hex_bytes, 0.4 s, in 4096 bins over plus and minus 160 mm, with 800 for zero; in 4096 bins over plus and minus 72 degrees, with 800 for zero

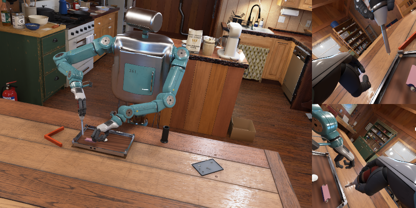R -312 719 1265, 10 95 -31, 35 -32 -88, 25, tips 16 25 124, 24 66 125, 7 66 124. L -209 833 1174, -30 92 -27, 58 40 71, 2, tips 18 -34 106, 18 -60 108, 6 -43 75. Base. Camera 911, 5 44 90, 99 -12 0

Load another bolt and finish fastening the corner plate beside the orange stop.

6D67569267EA7EE827E3B80080080080080080080080080081F7DD83781E7C381BFA5800800800800800800800800800800800800
